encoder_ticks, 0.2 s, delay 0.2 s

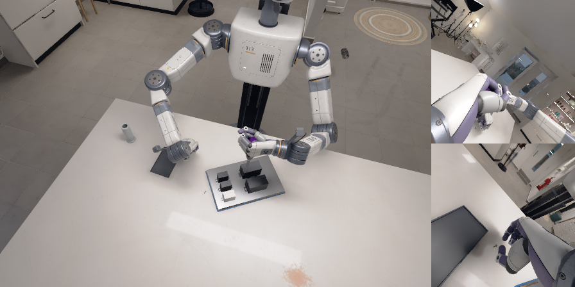R joints 72 31 -88 70 101 -108 -149, 501 -211 793, -3 8 -100, -99 -16 2, 4, tips 18 33 106, 18 61 108, 7 43 74, -10 40 66, -21 39 60. L joints 36 26 -24 100 113 -55 29, 513 13 1092, -49 -87 0, -87 48 -13, 0, tips 36 -65 102, 20 -37 69, 6 -35 70, -9 -30 67, -21 -28 67. Torso joints 655. Base. Camera 1045 81 1784, -54 -16 -83, -30 95 2
2862,2398,1046,2845,3192,819,351,4,18,33,106,18,61,108,7,43,74,-10,40,66,-21,39,60,2458,2342,1770,3183,3338,1424,2376,0,36,-65,102,20,-37,69,6,-35,70,-9,-30,67,-21,-28,67,655,0,0,2048

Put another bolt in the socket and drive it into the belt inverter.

2852,2386,1043,2826,3184,817,308,4,17,33,107,17,60,107,7,44,74,-10,41,67,-21,39,59,2461,2344,1769,3185,3335,1423,2378,0,34,-69,100,21,-44,56,5,-43,57,-10,-42,50,-23,-41,47,655,0,0,2048
